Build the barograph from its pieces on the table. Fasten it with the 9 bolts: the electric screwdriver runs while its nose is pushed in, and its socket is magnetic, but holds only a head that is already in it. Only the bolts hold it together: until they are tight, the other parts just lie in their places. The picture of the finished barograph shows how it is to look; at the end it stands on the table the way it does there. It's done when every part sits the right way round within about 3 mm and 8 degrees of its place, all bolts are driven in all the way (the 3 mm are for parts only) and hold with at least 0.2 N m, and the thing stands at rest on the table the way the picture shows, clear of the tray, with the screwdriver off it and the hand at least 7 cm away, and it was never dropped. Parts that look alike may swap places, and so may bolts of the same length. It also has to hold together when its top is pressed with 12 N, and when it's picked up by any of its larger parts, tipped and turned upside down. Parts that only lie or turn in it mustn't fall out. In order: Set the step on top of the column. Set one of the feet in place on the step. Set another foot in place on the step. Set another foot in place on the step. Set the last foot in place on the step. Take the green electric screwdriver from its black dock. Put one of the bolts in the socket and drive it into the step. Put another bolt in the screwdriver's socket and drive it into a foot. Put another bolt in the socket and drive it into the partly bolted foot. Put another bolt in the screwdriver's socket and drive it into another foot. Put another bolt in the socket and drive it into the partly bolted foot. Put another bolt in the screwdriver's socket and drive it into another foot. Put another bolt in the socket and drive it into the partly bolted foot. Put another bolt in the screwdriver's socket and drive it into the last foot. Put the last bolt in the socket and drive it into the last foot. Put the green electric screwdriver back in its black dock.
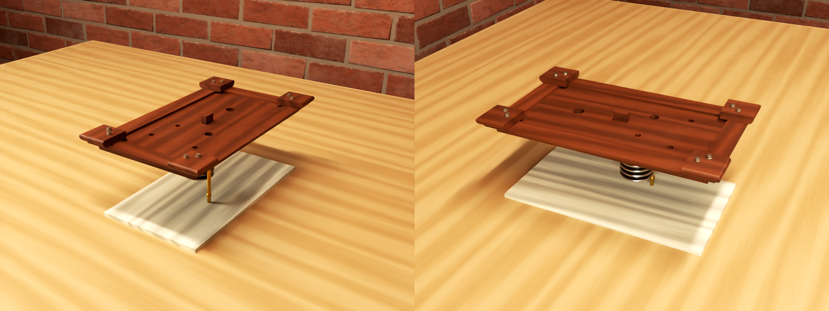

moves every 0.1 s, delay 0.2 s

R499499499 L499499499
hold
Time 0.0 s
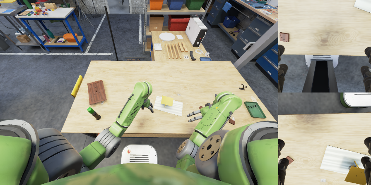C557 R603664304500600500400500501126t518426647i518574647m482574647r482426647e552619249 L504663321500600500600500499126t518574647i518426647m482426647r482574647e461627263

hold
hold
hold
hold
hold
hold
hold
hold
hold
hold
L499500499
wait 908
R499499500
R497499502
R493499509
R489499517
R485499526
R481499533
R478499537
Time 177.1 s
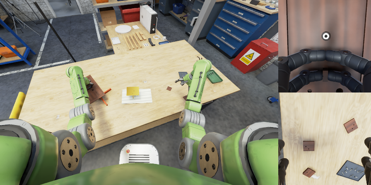C557 R588655363500599514452488587126t518426647i518574647m482574647r482426647e563618285 L383674377483596520576500565000t518506629i518496629m482492630r482511630e426620294

L501499499
hold
L501495499
L501489499
L501482498
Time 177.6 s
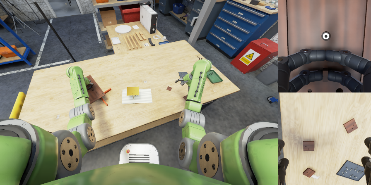C557 R588655363500599514452488587126t518426647i518574647m482574647r482426647e563618285 L383674377483596520576500565000t518506629i518496629m482492630r482511630e426620294

L503471498500501500500
L506465498500503500500
L514472498500508500500
L523486497499513500500
L533494496499518500500
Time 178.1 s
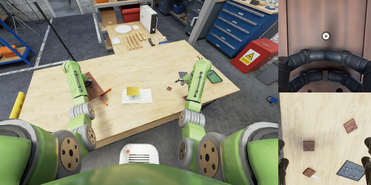C557 R588655363500599514452488587126t518426647i518574647m482574647r482426647e563618285 L386662377483596522580500560000t518506629i518496629m482492630r482511630e427618294

L540496496500522499500
L544498496500525499500
L546498496499527499500
L547498496499527499500
L547498497500526499500
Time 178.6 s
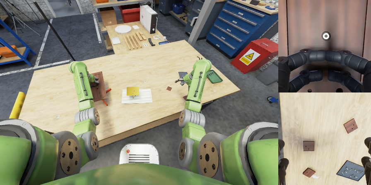C557 R588655363500599514452488587126t518426647i518574647m482574647r482426647e563618285 L407660376493596526598501522000t518506629i518496629m482492630r482511630e434622288

L547499496500526499500
L547498496499527500500e512505500
L548498496499527500500
L548498496499527499500
L547497496499527499500
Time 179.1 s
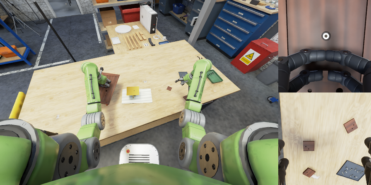C557 R588654364500599514452487587126t518426647i518574647m482574647r482426647e563618286 L433659374506596526596502473000t518506629i518496629m482492630r482511630e442625285

L547498496499527499500
L547498496500527499500
L547498496500526499500
L547499496499526499500
L547499496499526500500
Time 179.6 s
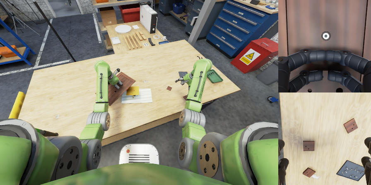C557 R588654364500599514452488587126t518426647i518574647m482574647r482426647e563618286 L460659372518596520571501429000t518506629i518496629m482492630r482511630e448624286

L546498496500526500500
L546498495500526499500
L544498495500525499500e516495514
Re500497501 L541498496500524500500
L534498497500520500500
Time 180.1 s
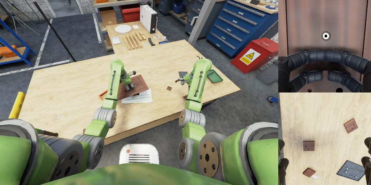C557 R587654363500599514452488587126t518426647i518574647m482574647r482426647e563617286 L488659369526596507524501403000t518506629i518496629m482492630r482511630e457620291

L526499497500514500500
L515507497500509500500
L505510498
L500509498500501500500
L499505499
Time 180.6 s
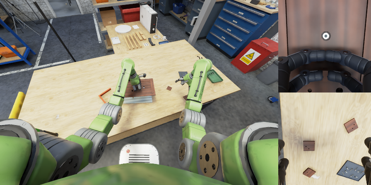C557 R587654363500599514452488587126t518426647i518574647m482574647r482426647e562617285 L498663368527596502504501400000t518506629i518496629m482492630r482511630e462619294

L499501499
hold
hold
hold
hold
hold
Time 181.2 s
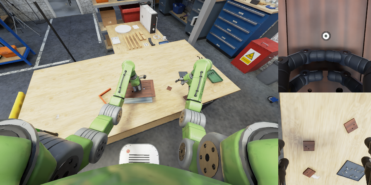C557 R587654363500599514452487587126t518426647i518574647m482574647r482426647e562617285 L498665368527596502504501400000t518506629i518496629m482492630r482511630e462620294

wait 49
L499498499
L499499499500500502500
L499500500500500503500
L499500500501500503500
L499500499501500503500
hold
L499499499
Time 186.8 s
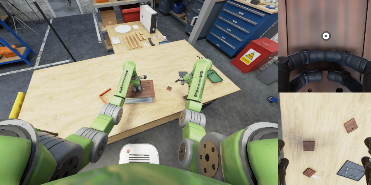C557 R587654363500599514452487587126t518426647i518574647m482574647r482426647e562617285 L498666369523597503504502400000t518506629i518496629m482492630r482511630e463620294

L499500499
L499501499
L500501499
L500500498
hold
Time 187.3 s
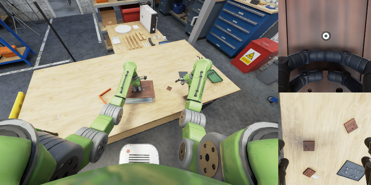C557 R587654363500599514452487587126t518426647i518574647m482574647r482426647e562617285 L498667369523597503504502400000t518506629i518496629m482492630r482511630e463620294

L499499498
hold
hold
hold
hold
hold
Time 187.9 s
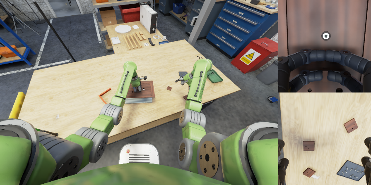C557 R587654363500599514452487587126t518426647i518574647m482574647r482426647e562617285 L498667369522597503504502400000t518506629i518496629m482492630r482510630e463620294

hold
Lt500487490i500520483m500523481r500477482
Lt500496495i500509492m500512490r500487490
Lt500508500i500493499m500497498r500502498
Lt500513502i500485502m500490500r500508500
Lm500489501r500510501
Lm500491502
Lm500496501r500503501
Lm500499500
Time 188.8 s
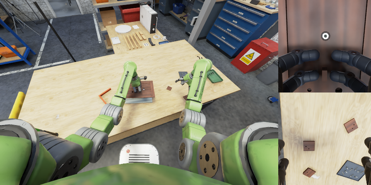C557 R587654364500599514452487587126t518426647i518574647m482574647r482426647e562617286 L498667369522597503504502400020t518518631i518482630m482481630r482519630e463620295

Lm500501500
hold
L500498499
L500495499
L499490499
L499484499
L499482499
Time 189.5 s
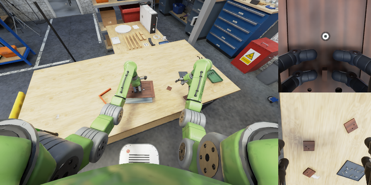C557 R587654364500599514452487587126t518426647i518574647m482574647r482426647e562617285 L498666369522597503504502400022t518519631i518481631m482481631r482519631e463619295

L499487499
L499493499
L499496499
hold
hold
